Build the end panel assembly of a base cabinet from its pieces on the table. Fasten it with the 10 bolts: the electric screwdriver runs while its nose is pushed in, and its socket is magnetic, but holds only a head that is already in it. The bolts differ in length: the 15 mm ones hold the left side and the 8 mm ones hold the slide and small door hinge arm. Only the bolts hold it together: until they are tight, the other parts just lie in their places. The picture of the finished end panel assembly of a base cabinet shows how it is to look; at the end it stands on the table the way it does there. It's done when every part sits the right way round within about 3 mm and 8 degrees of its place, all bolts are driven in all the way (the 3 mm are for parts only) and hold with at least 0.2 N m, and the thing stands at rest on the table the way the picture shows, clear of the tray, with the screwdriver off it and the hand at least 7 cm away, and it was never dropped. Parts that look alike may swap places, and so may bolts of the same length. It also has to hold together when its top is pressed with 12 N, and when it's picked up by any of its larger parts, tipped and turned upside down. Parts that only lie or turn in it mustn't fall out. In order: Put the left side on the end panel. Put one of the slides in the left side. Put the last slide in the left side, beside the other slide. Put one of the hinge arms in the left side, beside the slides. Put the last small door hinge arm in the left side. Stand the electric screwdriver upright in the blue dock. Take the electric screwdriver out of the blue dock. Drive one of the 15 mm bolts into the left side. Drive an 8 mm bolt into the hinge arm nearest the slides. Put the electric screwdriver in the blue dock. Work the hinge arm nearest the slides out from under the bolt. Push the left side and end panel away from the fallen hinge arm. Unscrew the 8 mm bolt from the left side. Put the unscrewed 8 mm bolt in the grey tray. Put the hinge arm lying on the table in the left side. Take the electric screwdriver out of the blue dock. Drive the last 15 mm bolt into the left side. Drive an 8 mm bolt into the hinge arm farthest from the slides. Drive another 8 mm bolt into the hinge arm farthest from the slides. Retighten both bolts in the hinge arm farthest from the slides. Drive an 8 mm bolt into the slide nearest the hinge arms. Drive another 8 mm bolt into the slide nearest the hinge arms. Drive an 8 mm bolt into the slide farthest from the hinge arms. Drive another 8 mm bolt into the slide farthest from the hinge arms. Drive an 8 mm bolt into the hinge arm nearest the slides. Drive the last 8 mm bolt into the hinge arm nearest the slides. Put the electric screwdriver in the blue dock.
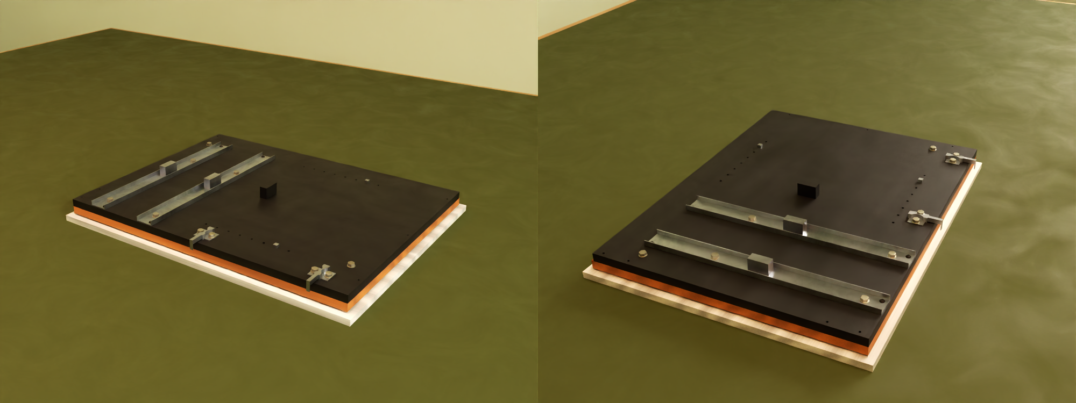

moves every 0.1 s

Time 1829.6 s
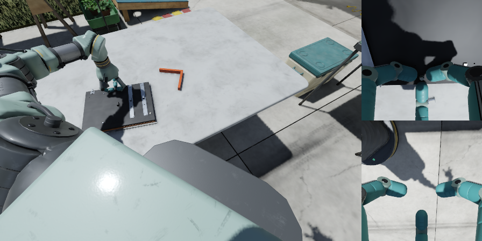C558 R619586269500600500600500493043t500470633i526515633m475514633e636522200 L419647387500600498419499441015t500515633i513492633m487493633e390569326 E530559

L500499499500570499500
L500499499500571499500
L500499498500571499500
L500498499500572499500
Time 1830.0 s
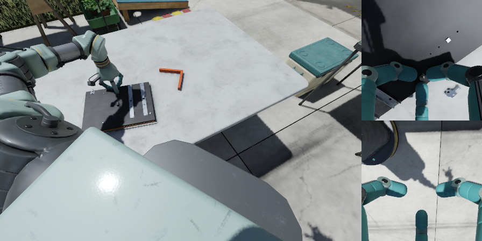C558 R619586269500600500600500493043t500470633i526515633m475514633e636522200 L419647386500600498401500510015t500515633i513492633m487493633e390568326 E530559

L500498499500572500500
L500498499500572500500
L500498499500572499500
L500499499500572499500
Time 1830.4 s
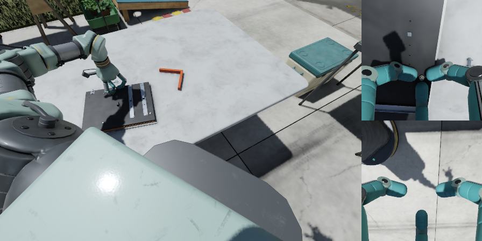C558 R619586269500600500600500493043t500470633i526515633m475514633e636522200 L419647386499600498434501575015t500515633i513492633m487493633e390567327 E530559

L500498499500572499500
L500498499500572499500
L500498499500572499500
L500498499500572499500
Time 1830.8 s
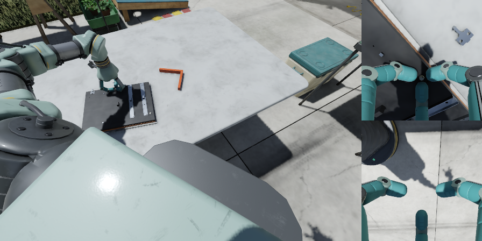C558 R619586269500600500600500493043t500470633i526515633m475514633e636522200 L419647387500600498503502600015t500515633i513492633m487493633e390566327 E530559

L500499499500572499500
L500499499500572499500
L500499499500572499500
L500499498500572500500
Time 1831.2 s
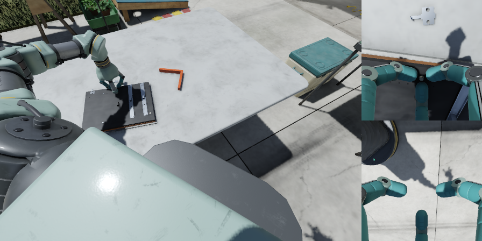C558 R619586269500600500600500493043t500470633i526515633m475514633e636522200 L419647387500600498563501577015t500515633i513492633m487493633e390565327 E530559

L500499499500572499500
L500499498500572499500
L500499499500572499500
L500499499500572499500
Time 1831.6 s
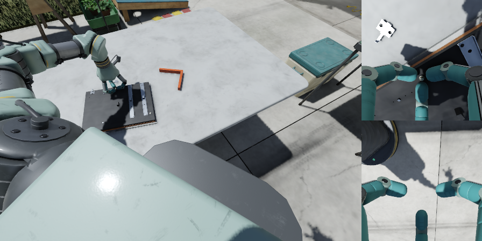C558 R619586269500600500600500493043t500470633i526515633m475514633e636522200 L419647387500600499600500504015t500515633i513492633m487493633e390564328 E530559

L500499499500572499500
L499499499500572499500
L499499499500570499500
L500499499500566499500
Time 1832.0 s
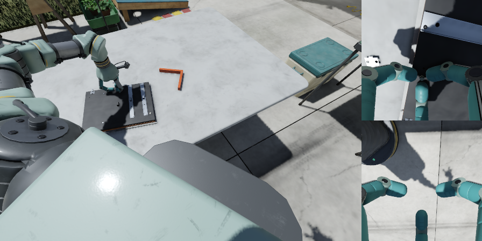C558 R619586269500600500600500493043t500470633i526515633m475514633e636522200 L419647387500600499576499435014t500515633i513492633m487493633e390564328 E530559

L500499498500555500500i500501500
L501499498500541500500
L501499498500526500500
hold
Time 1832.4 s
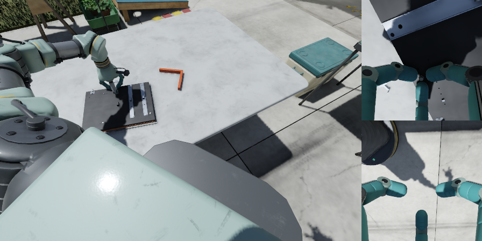C558 R619586269500600500600500493043t500470633i526515633m475514633e636522201 L419648387500600499536499407014t500515633i513493633m487493633e390563328 E530559

L500499499i501500500m500499500
hold
hold
hold
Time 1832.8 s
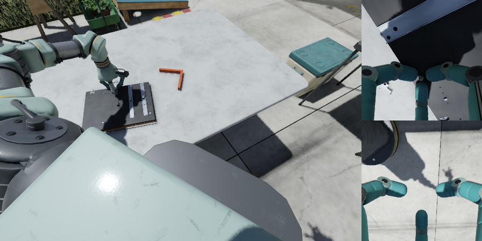C558 R619586269500600500600500493043t500470633i526515633m475514633e636522201 L419648387500600499531499405014t500515633i514493632m487492633e390563328 E530559

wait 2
Lt500497500i498501500m502501500
Lt500495500i496502500m504503500
Lt500495500
Lt500495500i496502500m504503500
Lt500495500i496502500m504502500
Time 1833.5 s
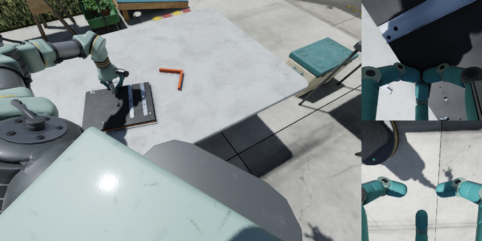C558 R619586269500600500600500493043t500470633i526515633m475514633e636522200 L419648387500600499531499405005t500510633i510495632m491495633e390563328 E530559

Lt500495500i496502500m504502500
Lt500500499i499500499m501500499
Lt500498498i496502497m504502497
Lt500498497i496502496m505503496
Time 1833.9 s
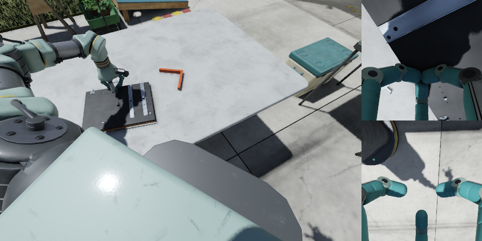C558 R619586269500600500600500493043t500470633i526515633m475514633e636522201 L419647387500600499531499405002t500508633i509495632m492495633e390563328 E530559

Lt500497498i495503497
hold
Li496502498
hold
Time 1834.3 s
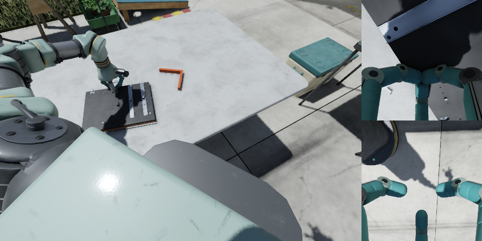C558 R619586269500600500600500493043t500470633i526515633m475514633e636522201 L419647387500600499531499405001t500508632i508496632m493496632e390563328 E530559

hold
L500499499500495500500
L500499499500488500500
L500499499500475500500
